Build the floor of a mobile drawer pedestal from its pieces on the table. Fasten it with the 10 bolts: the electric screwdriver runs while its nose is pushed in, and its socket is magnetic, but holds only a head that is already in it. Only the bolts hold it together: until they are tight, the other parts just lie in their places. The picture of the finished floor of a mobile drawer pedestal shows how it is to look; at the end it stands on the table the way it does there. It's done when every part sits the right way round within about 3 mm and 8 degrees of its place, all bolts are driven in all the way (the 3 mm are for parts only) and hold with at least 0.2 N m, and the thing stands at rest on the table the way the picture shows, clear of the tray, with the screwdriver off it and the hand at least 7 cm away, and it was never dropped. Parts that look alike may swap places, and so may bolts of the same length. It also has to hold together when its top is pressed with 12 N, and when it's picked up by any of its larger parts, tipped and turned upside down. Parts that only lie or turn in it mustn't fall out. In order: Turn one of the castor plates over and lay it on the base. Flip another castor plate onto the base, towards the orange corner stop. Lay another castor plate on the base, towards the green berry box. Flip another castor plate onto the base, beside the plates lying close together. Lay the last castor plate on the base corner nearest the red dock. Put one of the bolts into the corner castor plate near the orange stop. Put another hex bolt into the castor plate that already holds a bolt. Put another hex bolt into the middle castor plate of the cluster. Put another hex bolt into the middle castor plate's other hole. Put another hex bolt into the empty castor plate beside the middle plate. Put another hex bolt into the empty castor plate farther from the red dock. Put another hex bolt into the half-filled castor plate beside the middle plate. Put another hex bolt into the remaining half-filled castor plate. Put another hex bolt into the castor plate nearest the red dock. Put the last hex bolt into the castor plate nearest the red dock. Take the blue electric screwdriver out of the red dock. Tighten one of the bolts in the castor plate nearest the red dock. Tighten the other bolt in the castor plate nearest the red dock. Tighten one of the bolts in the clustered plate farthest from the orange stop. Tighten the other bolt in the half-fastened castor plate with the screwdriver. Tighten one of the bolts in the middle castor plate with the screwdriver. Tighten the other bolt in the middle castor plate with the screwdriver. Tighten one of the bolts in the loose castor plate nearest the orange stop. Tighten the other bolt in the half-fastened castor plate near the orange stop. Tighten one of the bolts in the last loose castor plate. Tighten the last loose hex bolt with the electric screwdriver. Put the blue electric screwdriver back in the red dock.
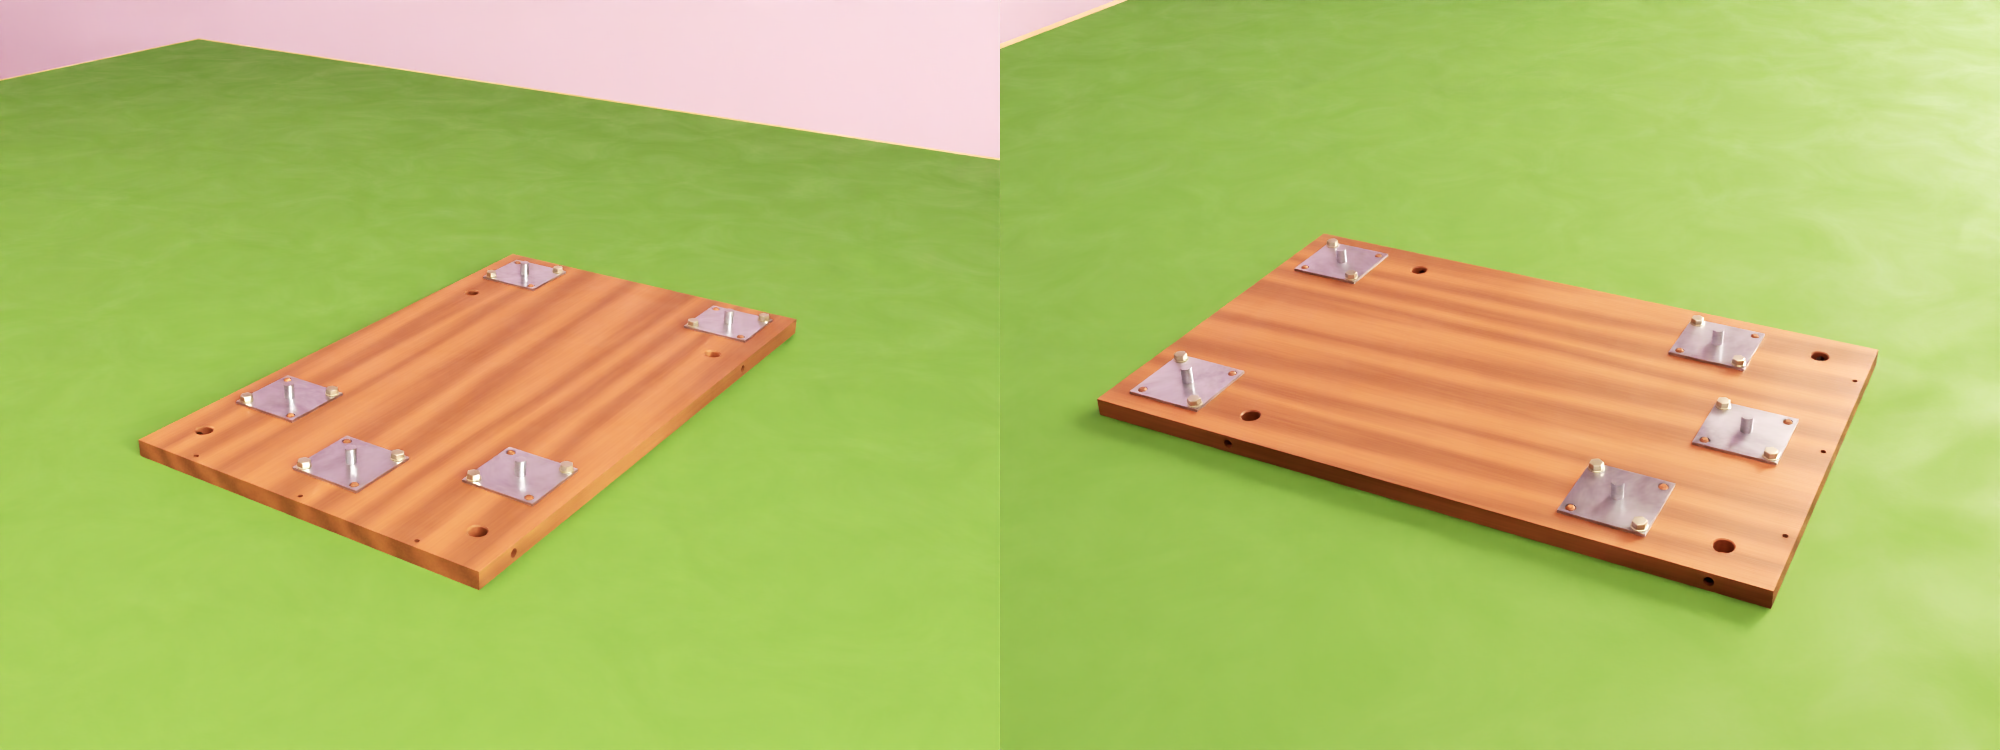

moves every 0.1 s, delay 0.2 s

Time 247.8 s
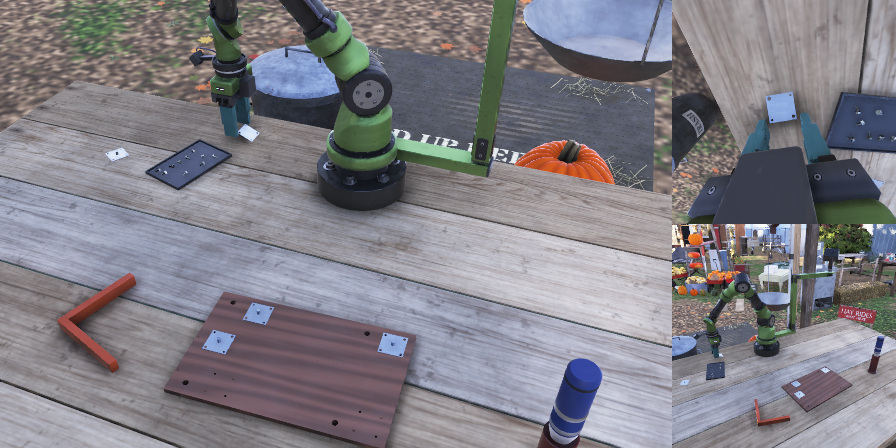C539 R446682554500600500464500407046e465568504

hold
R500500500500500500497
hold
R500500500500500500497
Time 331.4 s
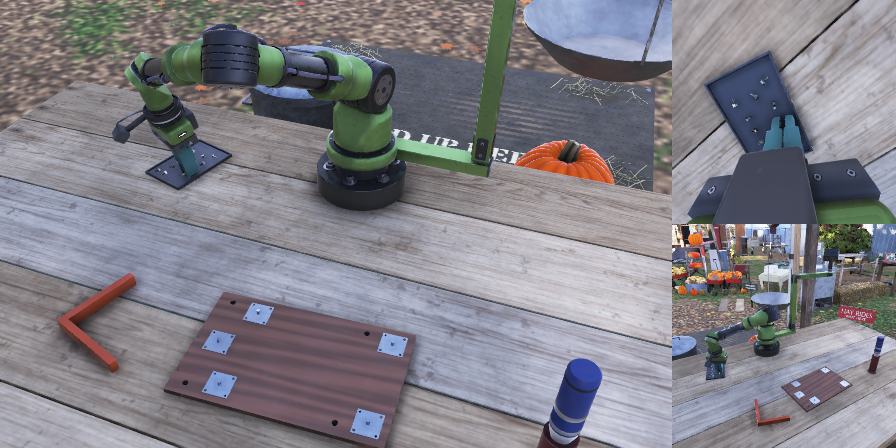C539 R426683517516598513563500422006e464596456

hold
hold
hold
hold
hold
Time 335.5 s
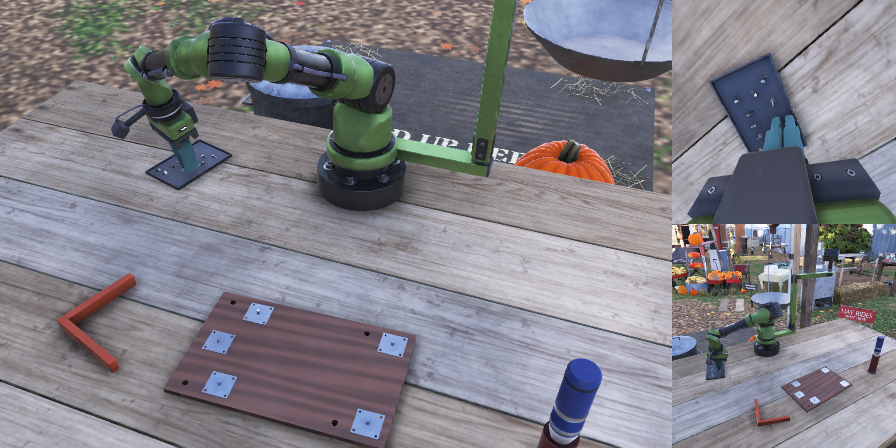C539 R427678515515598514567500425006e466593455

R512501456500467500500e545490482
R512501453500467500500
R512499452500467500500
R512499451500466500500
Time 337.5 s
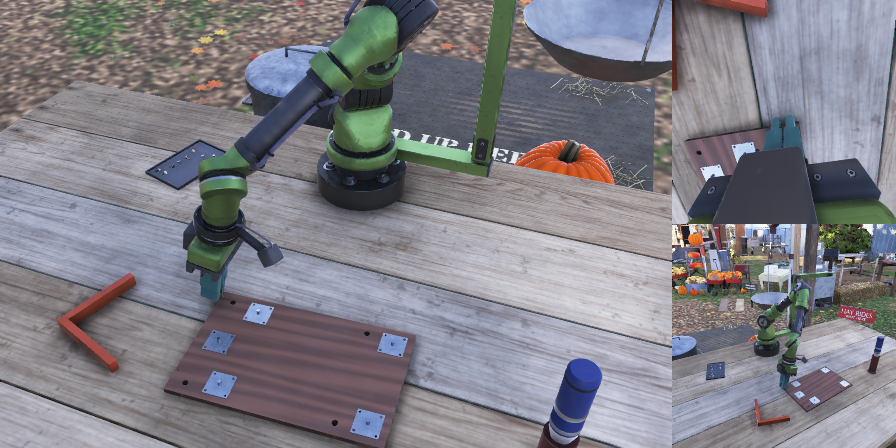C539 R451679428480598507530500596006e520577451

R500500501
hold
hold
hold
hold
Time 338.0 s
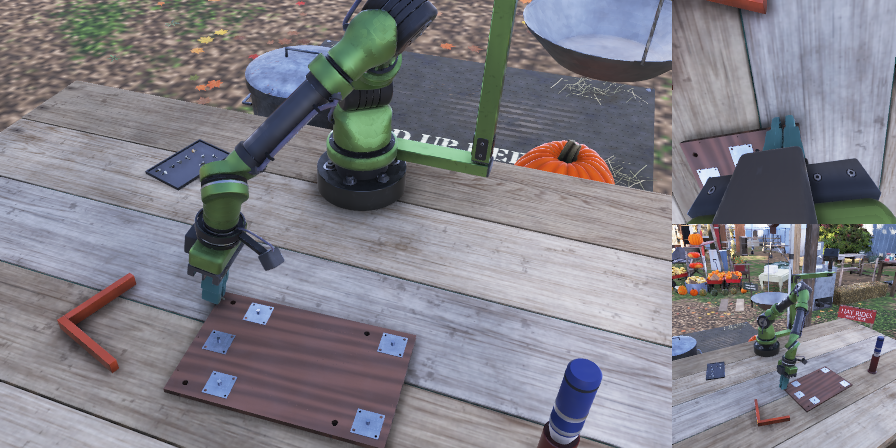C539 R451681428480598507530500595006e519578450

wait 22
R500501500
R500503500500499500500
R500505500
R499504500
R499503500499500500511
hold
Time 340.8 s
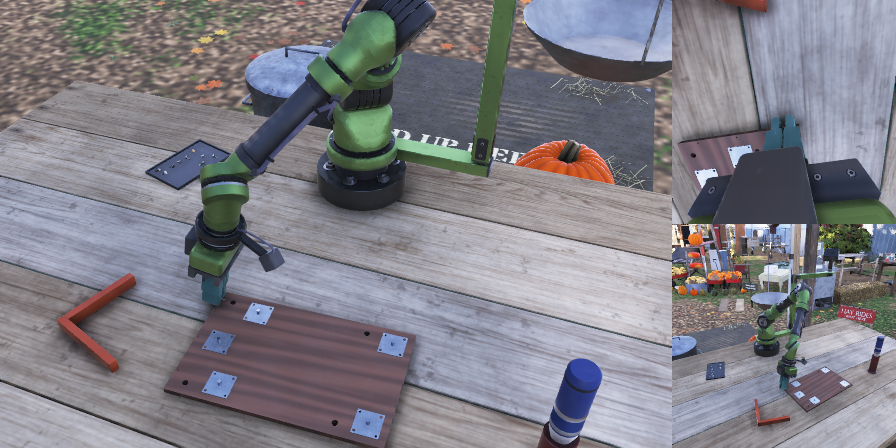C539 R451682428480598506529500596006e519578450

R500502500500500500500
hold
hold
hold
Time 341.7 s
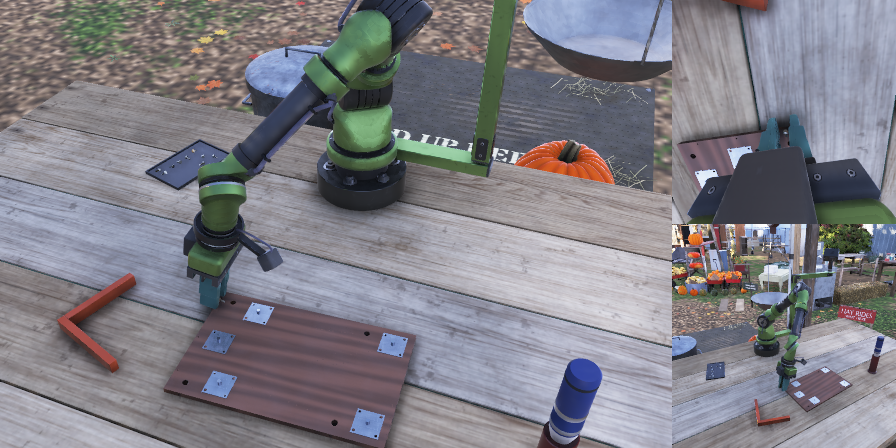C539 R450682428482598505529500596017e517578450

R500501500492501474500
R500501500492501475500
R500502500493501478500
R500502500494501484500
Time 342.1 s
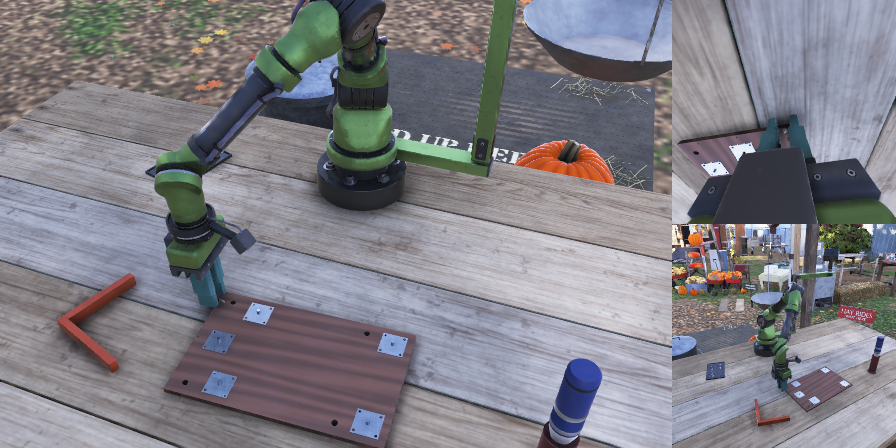C539 R450682428512599497530500595017e500576452

R500501500496500489500
R501500500498500494500
R500500500
hold
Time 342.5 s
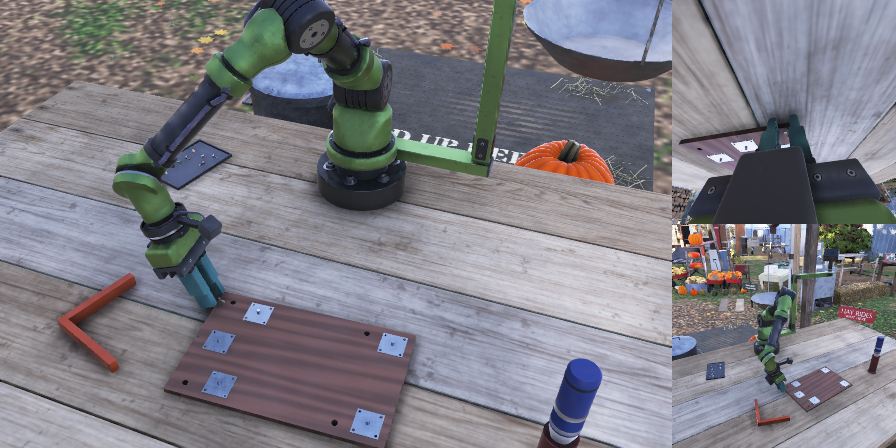C539 R450683428536592488531500595017e486580453

hold
hold
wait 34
R501501499499499499500
R502502499499498498500
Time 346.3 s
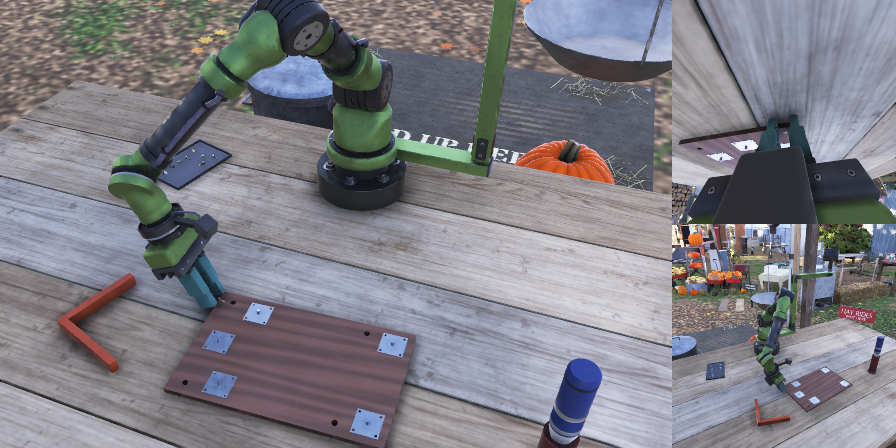C539 R450683428538592488531500595017e486580453

R501502500
R500502501
R500501500
R500501500
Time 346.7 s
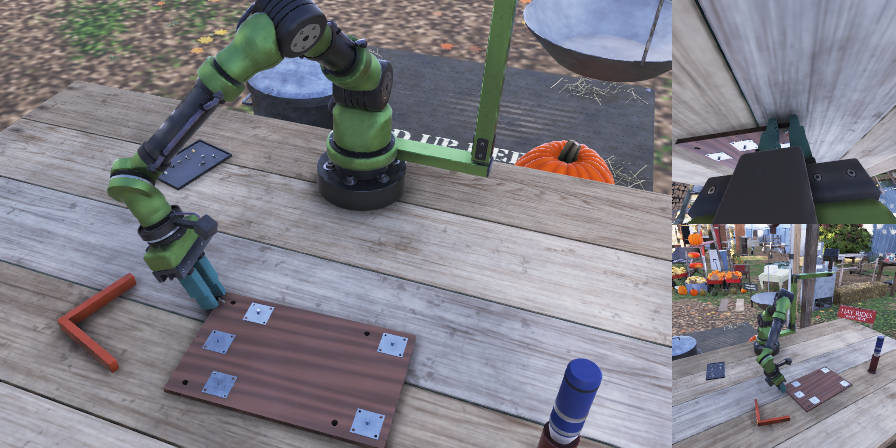C539 R451683428540591488529500596017e485581453

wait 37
R500501500500500500490
hold
hold
hold
hold
R500501499
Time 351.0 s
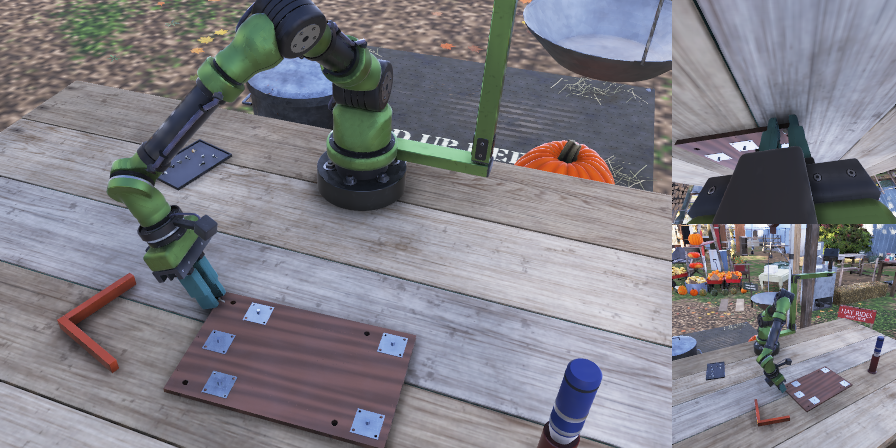C539 R451683428540591488529500596008e484581453

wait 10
R500500499
R500496499
R500490499500501501500
R504486497502506507500
R509485494505511514500
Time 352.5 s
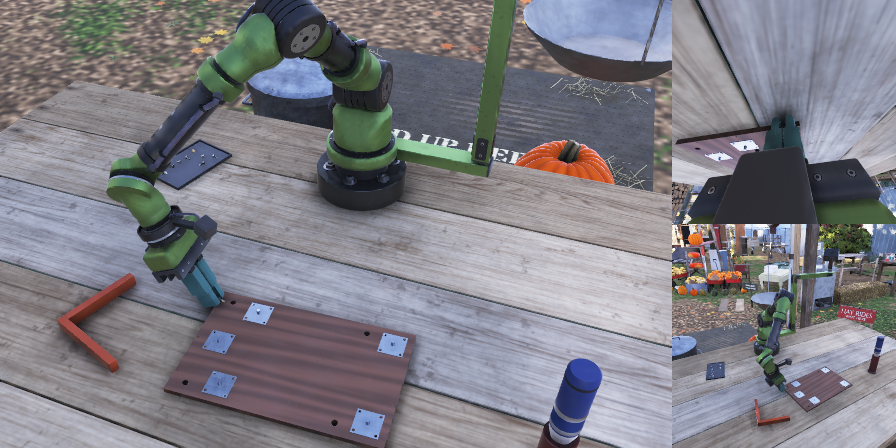C539 R451683428540591488529500596007e485580453

R513490492509515520500
R515495493512518523500
R517498492514519523500e566505490
R517498491515519522500
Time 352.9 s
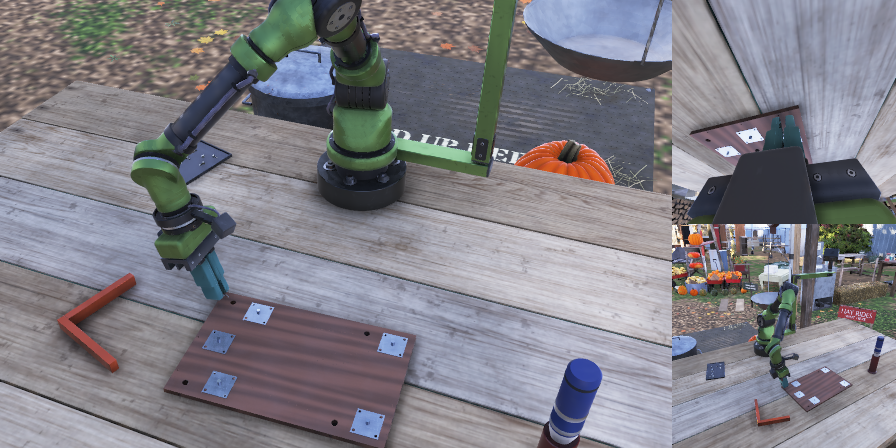C539 R454678426521597490542500591007e499574455

R519498490517519522500
R520498490518519521500
R520497491518518519500
R518497492518517516500
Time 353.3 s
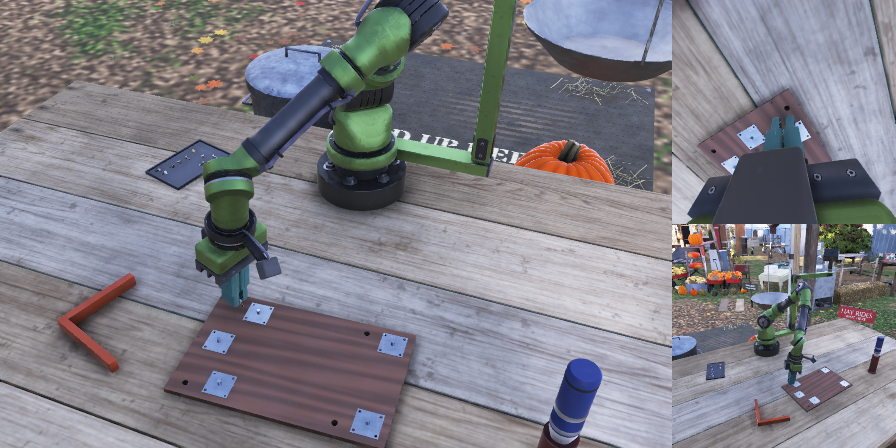C539 R461676422488599511566500575007e526580450

R515500493516514512500
R510503496513511509500
R505507498507506504500
R501508500
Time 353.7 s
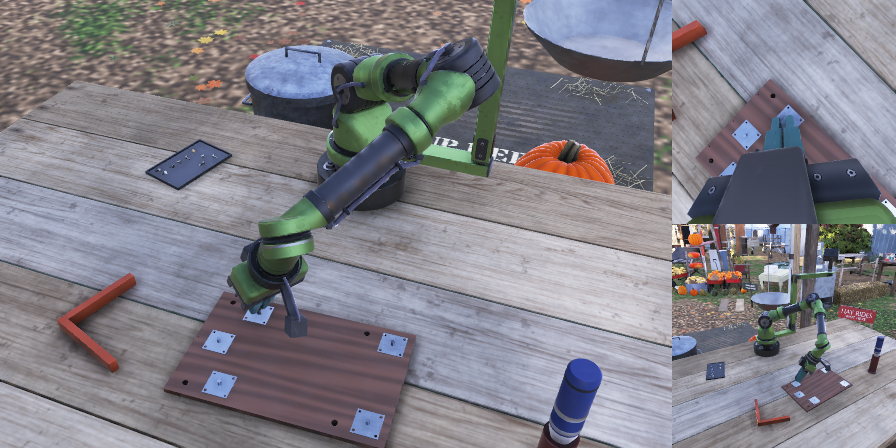C539 R469675419471587540582501557007e541598443

R499506500
R499502500500500500500
hold
R500500500
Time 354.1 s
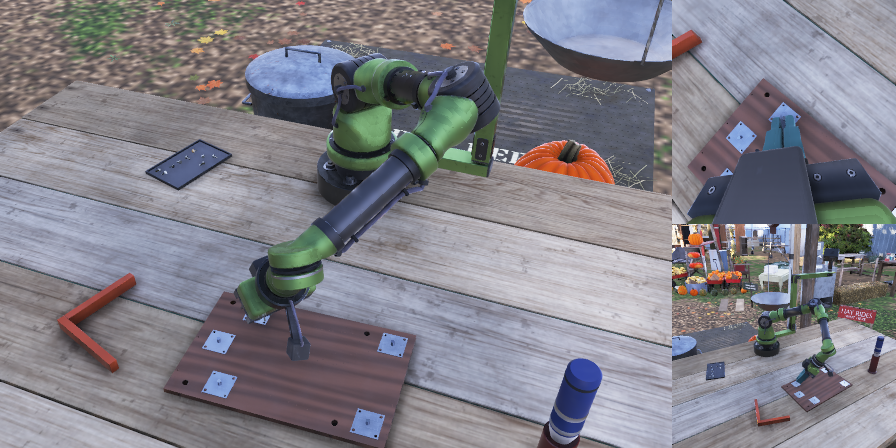C539 R470678418471583547585500553007e541603441

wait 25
R500501500
R500502500501501501500
R500502500502501501500
R500502500503501501500
R500501500503501501500
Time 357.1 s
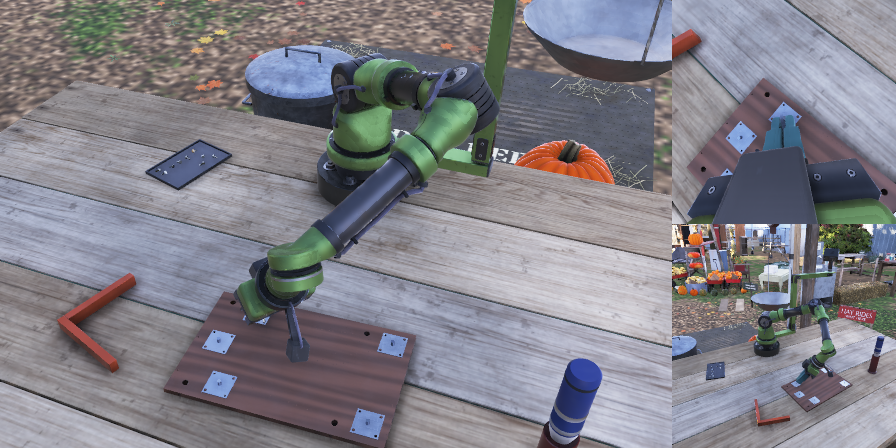C539 R470679418470583548585500552007e541604440

R501501500502501502500
R500501500502501502500
R500501500502501501500
R500501500503501501500
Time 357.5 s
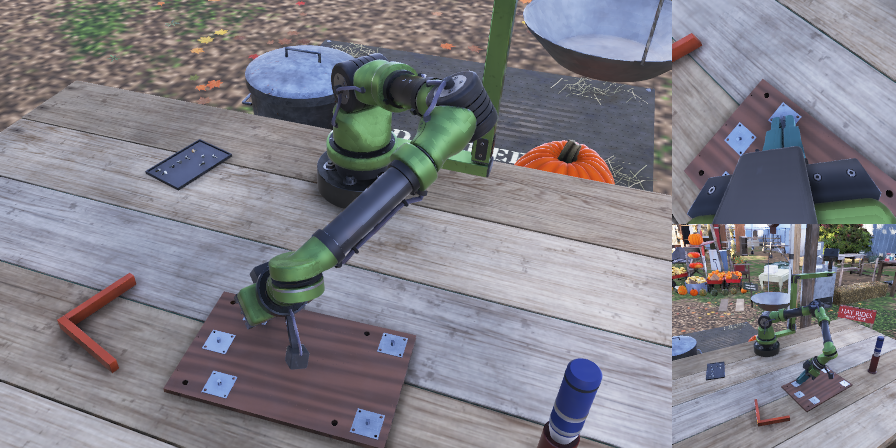C539 R470679418469580551586500551007e540606439

R500500500503501501500
R500500500502501501500
R500500500502501502500
R500500500503502502500
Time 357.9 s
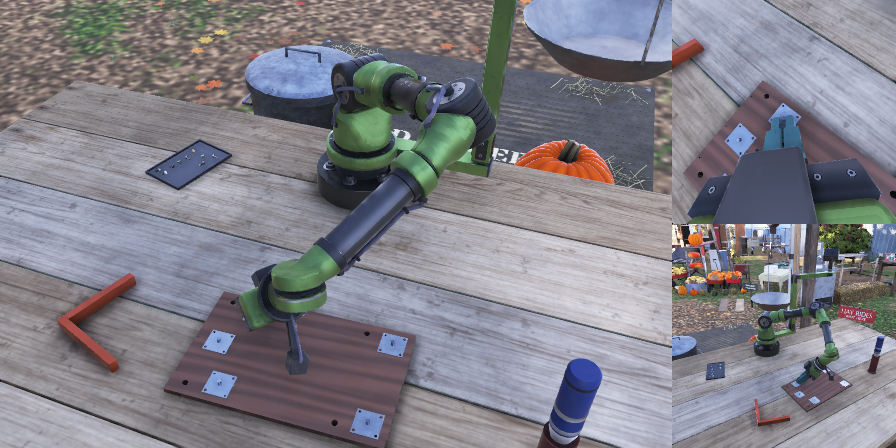C539 R470679418469578555587500550007e540608438

R500500500503501501500
R500501500503501501500
R500501499504502502500
R500501498505503503500
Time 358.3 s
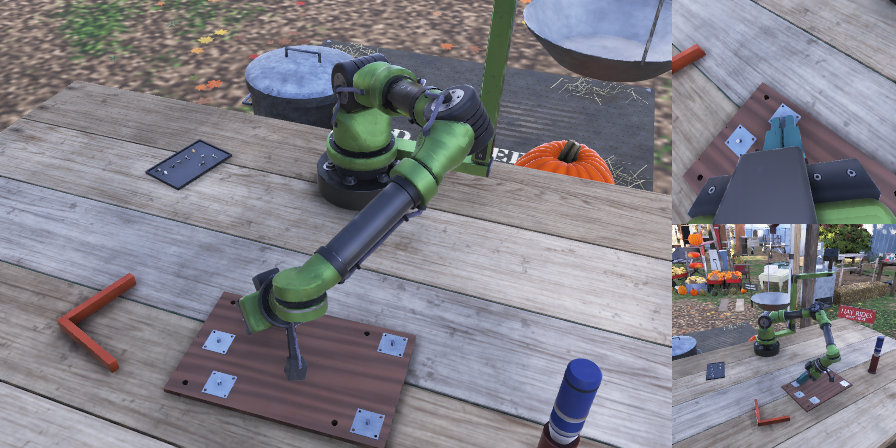C539 R470679418468575558588500548007e539610437

R500500499505502503500
R501500499505502503500
R500501499504503502500
R500501500503503501500
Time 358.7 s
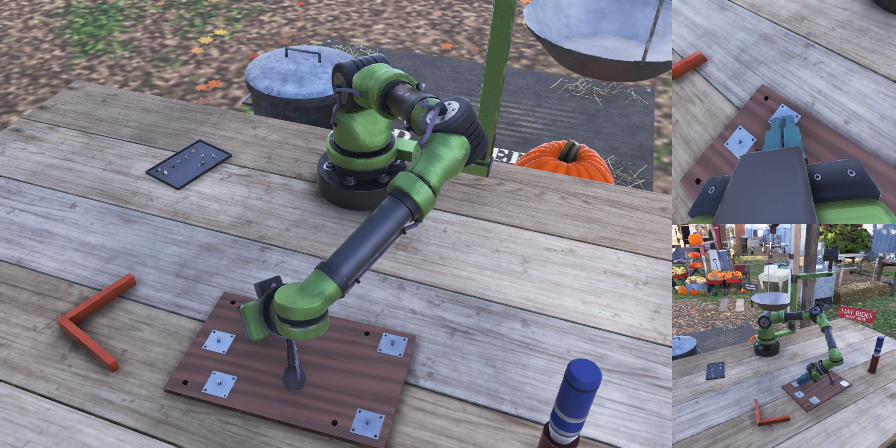C539 R470679418467569564589500546007e538613436

R500501500502503501500
R500501500501504500500
R500500500500504500500
R501501500500504500500
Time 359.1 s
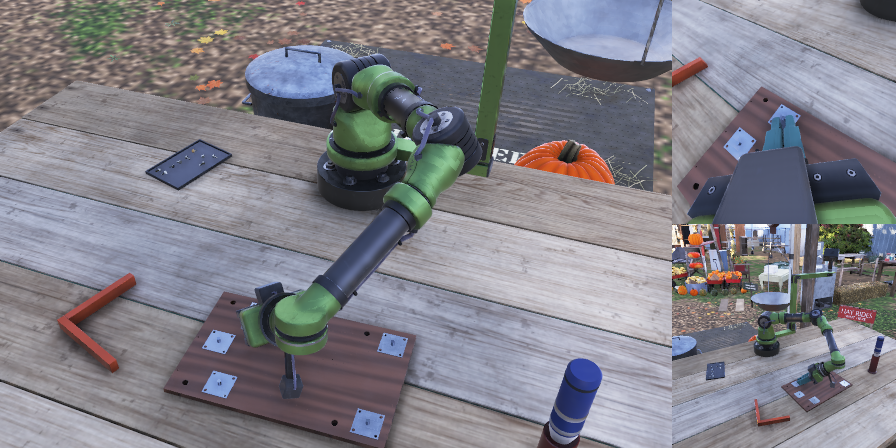C539 R470680418468565569591500542007e536616434

R500501500500503500506
hold
hold
hold
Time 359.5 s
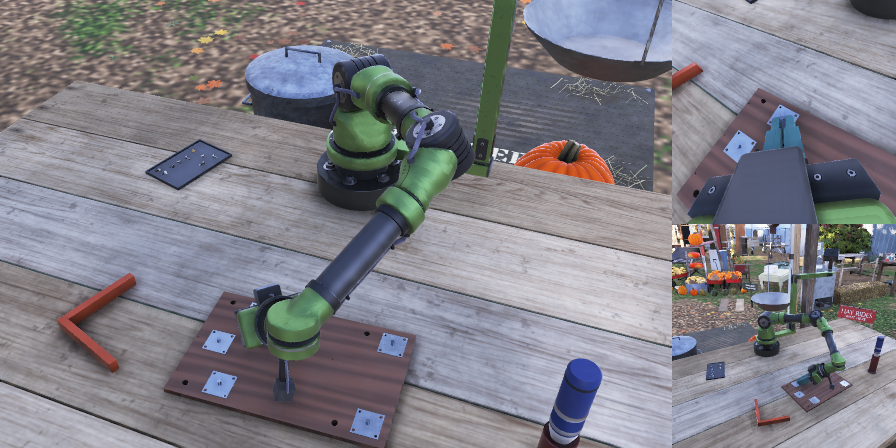C539 R470680418472565571593500536007e533617433

hold
hold
hold
hold
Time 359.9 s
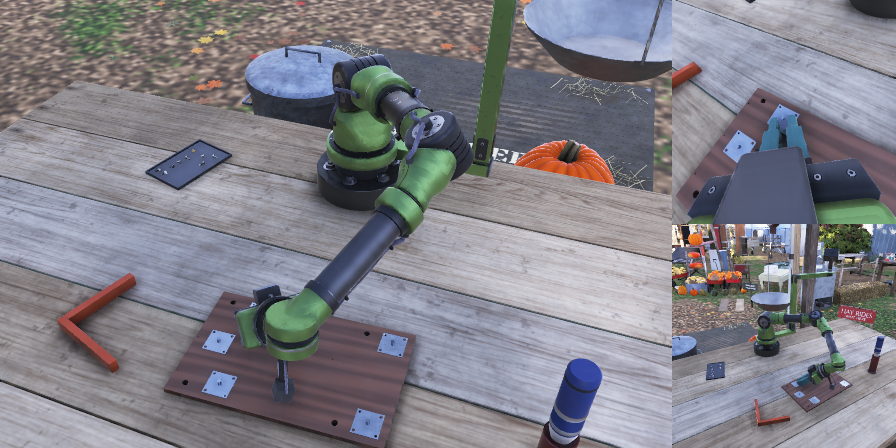C539 R470680418473565571593500536013e533617433

hold
hold
hold
hold
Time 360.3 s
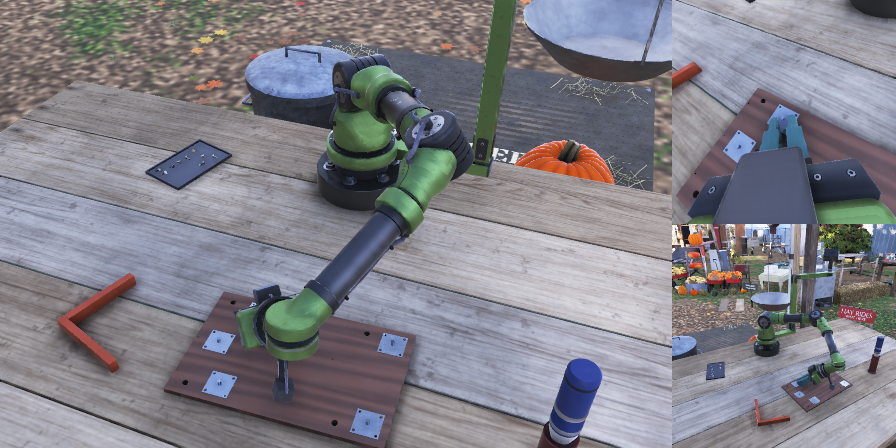C539 R470680418473565571593500536013e533617433

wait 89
R500499501
R500495501
R499490502499501500500
R496487512498504500500
R492486524497508499500
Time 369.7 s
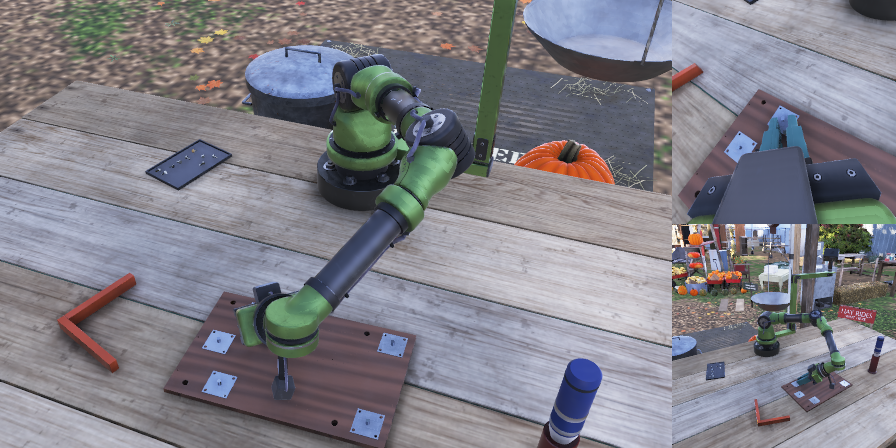C539 R470678418473565571593500536013e533616434

R488490535496513498500
R485496543495516499500
R484500547494517499500e494490501
R484501548494517499500
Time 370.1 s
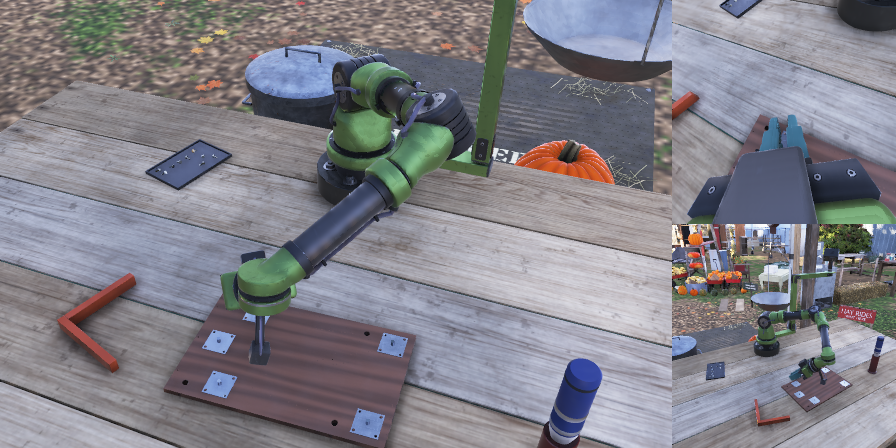C539 R466674430484569570597500523013e533610435

R484500548494517500500
R483499549494516500500
R484499547494516501500
R486499545494516501500
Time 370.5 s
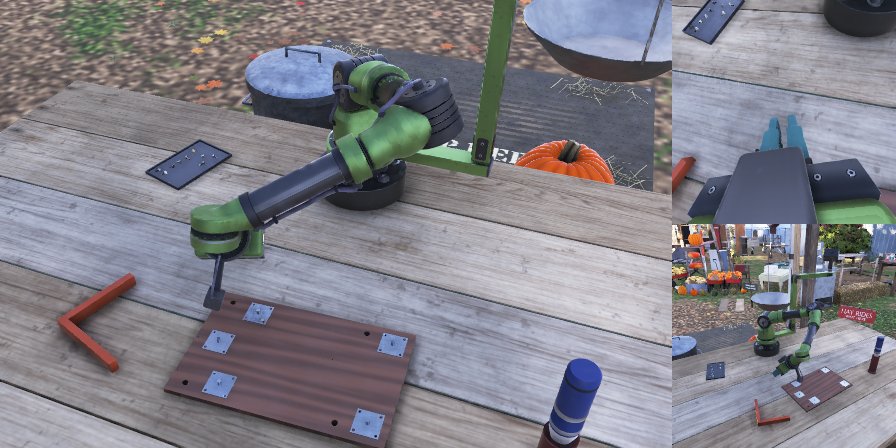C539 R459674450501576565600500498013e529605436

R486500543494517501500
R486501543494517501500
R485500543495516502500
R484499544495516503500
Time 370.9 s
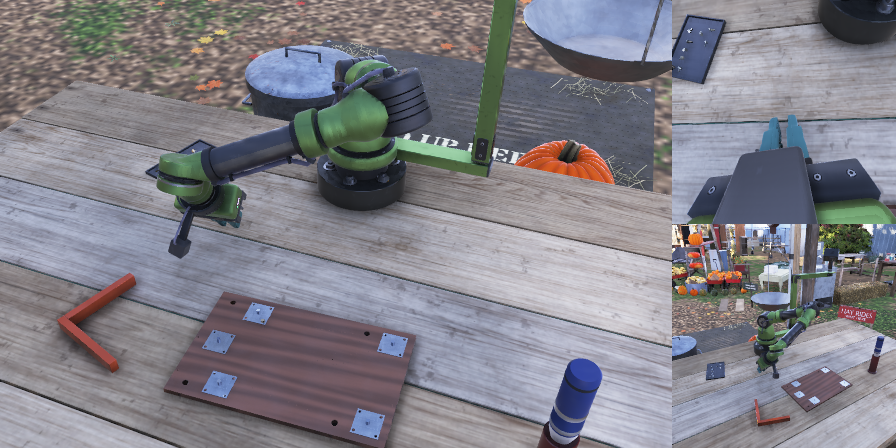C539 R453674469516582556596500473013e519601435

R482500545494517503500
R482501545494517503500
R483500545495516504500
R484498547496516504500
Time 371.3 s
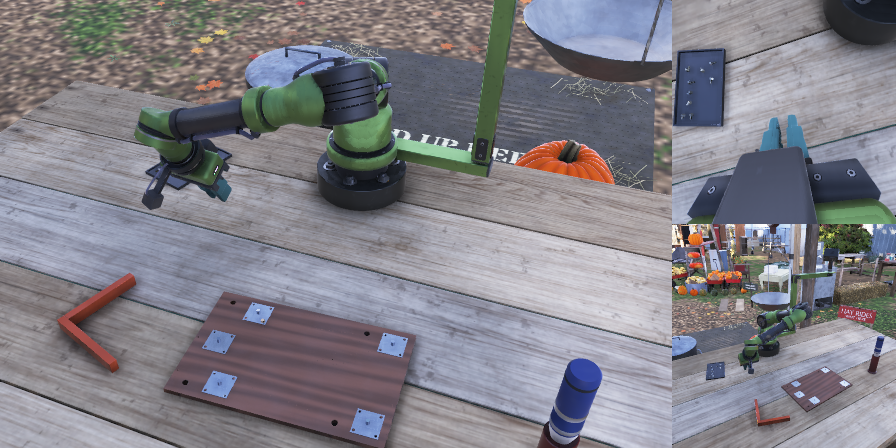C539 R446674489525587543587500450013e502598436

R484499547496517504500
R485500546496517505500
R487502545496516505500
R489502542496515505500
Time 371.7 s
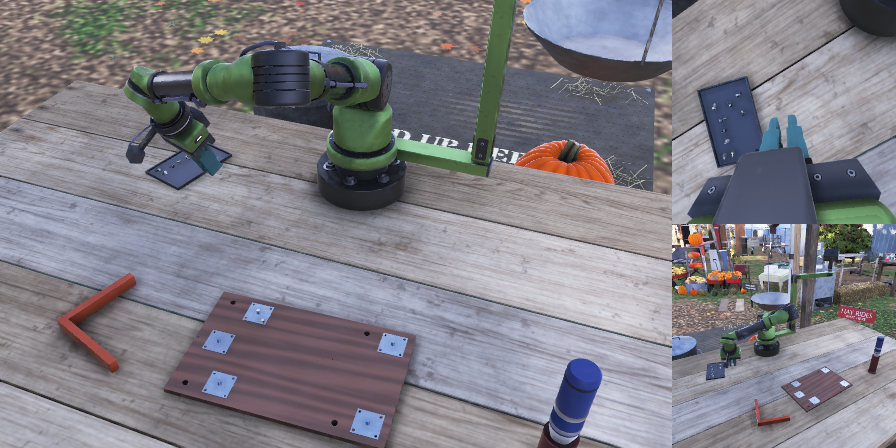C539 R439674508530591530572500430013e482596443

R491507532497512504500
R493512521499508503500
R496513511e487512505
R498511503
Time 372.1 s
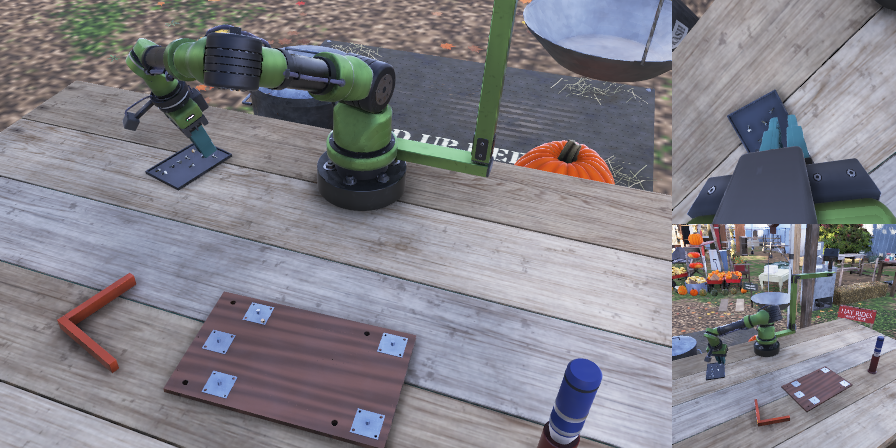C539 R435676524529594519556500417013e465596454

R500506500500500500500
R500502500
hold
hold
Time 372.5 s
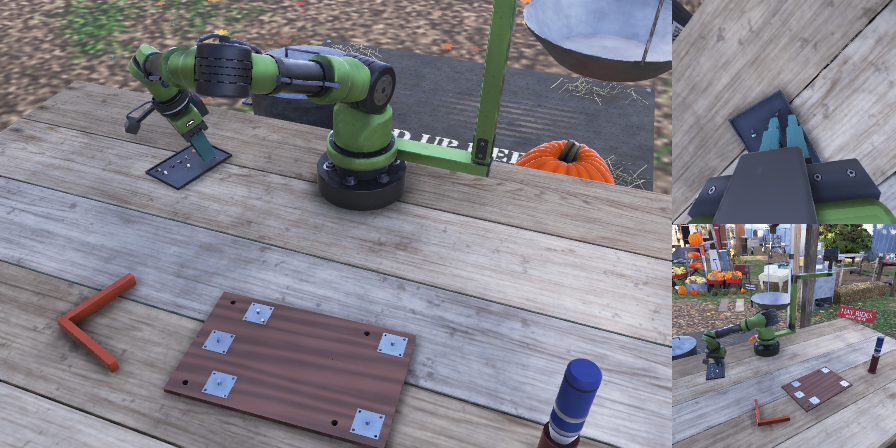C539 R434680526529594519554500416013e461599456

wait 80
R500498500
R499494500
R495491498498499503500
R487489495496498507500
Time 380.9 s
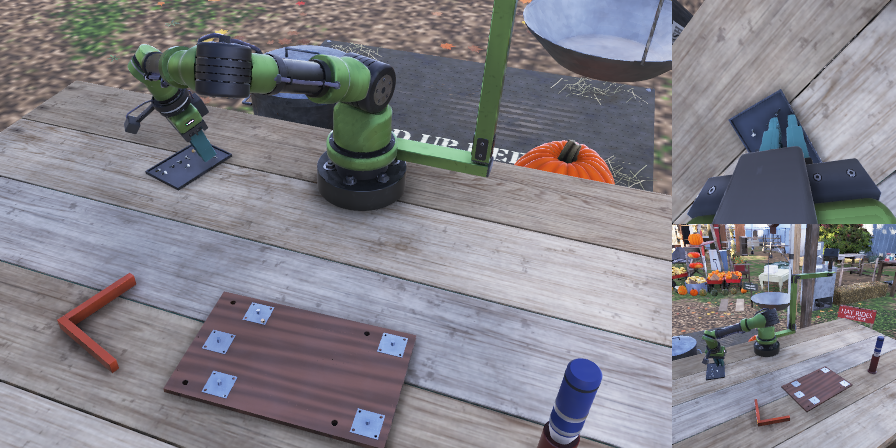C539 R434679526529594519555500416013e461599456

R483494494495498508500
R484505495495498507500
R489512497497499505500
R495511498
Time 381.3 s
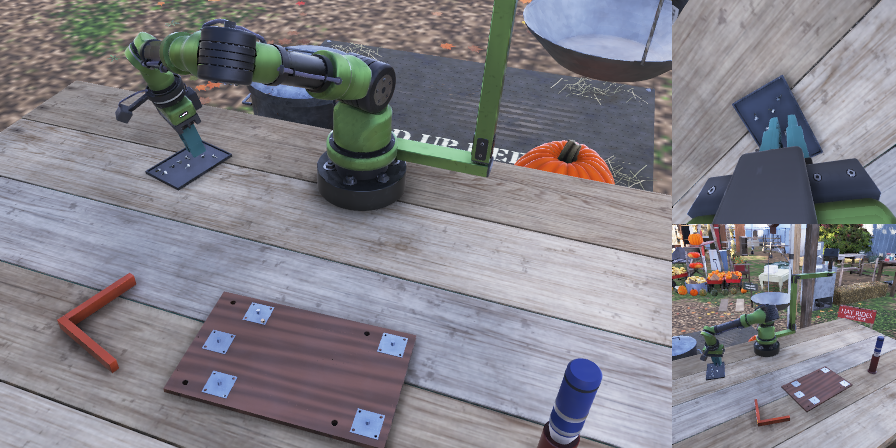C539 R428676524520597514557500418013e462595457

R498507499
hold
hold
hold
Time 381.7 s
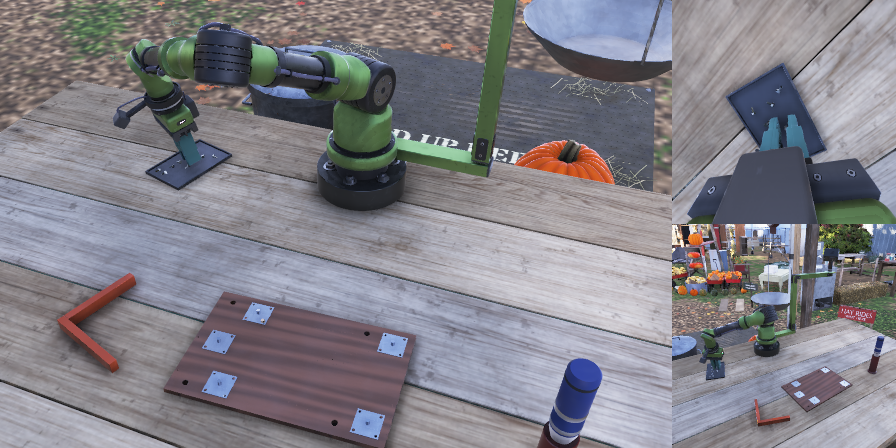C539 R426680523517598512557501418013e461596458

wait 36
R501502500
R501505500
R501506500
R500505500
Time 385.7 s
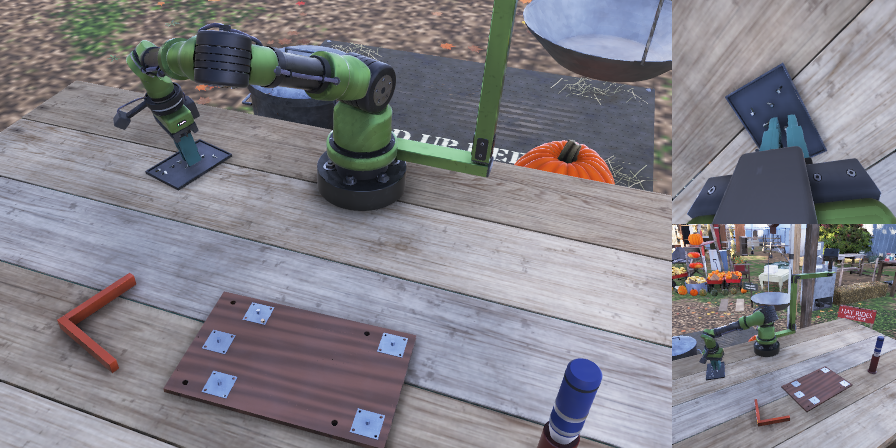C539 R426681523517598513557501418013e461596458

R500504500
R500504500
R501504500
hold
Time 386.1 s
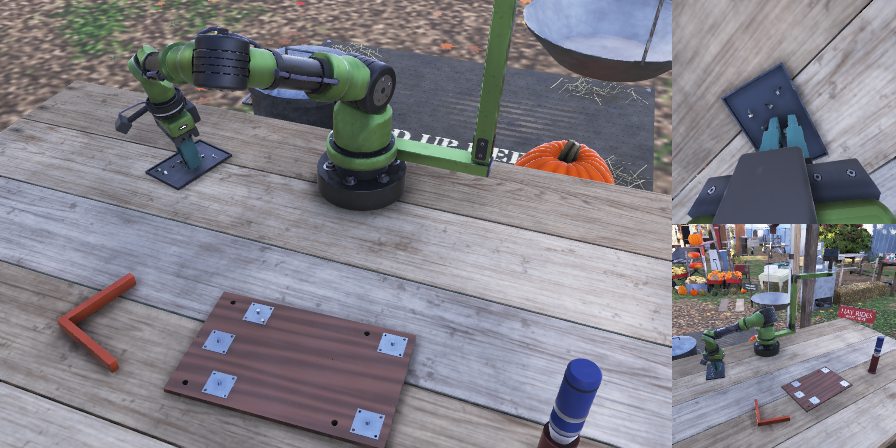C539 R426683523517598512557501418013e460598458

hold
R501502500500500500495
hold
hold
R501502500500500499500
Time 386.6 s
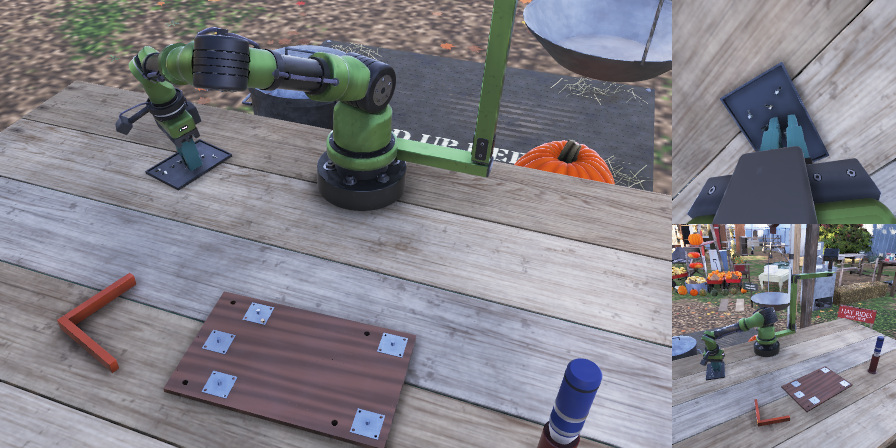C539 R427683523516598512557501418013e460598458

hold
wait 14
R500500500
R500494500
R501487497500498500500
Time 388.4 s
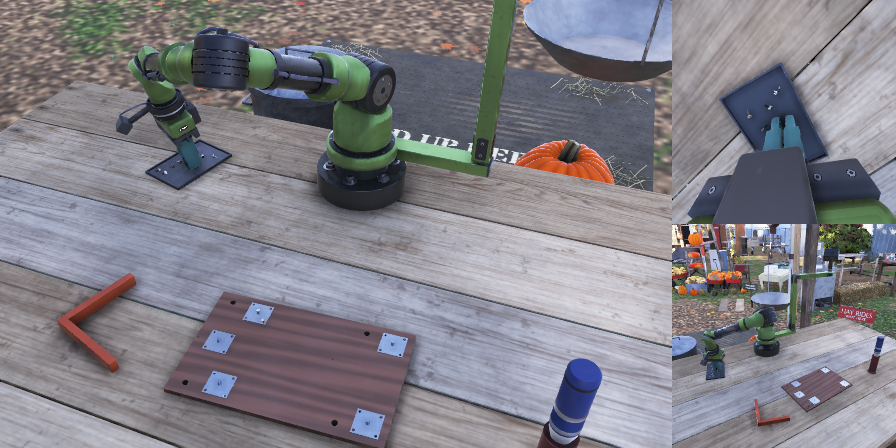C539 R427683523517598512557500418007e460598458

R503480488500491500500
R506479476500483500500
R510487464500474500500
R512496457500469500500
